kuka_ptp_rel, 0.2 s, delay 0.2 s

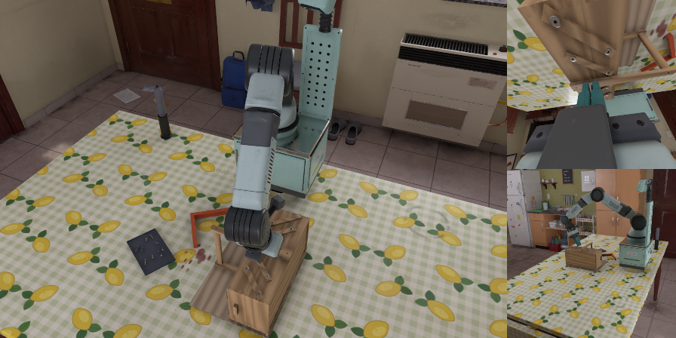R joints -21 50 -6 83 12 75 10, 436 139 956, -47 0 -88, 0 -100 0, 6. Camera 1009 379 1735, -69 -33 -64, -42 91 -2

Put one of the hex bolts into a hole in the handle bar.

PTP_REL {A1 -0.25, A2 -0.59, A3 0.13, A4 2.27, A5 0.13, A6 -1.68, A7 -0.08}
GRIP(0.0)
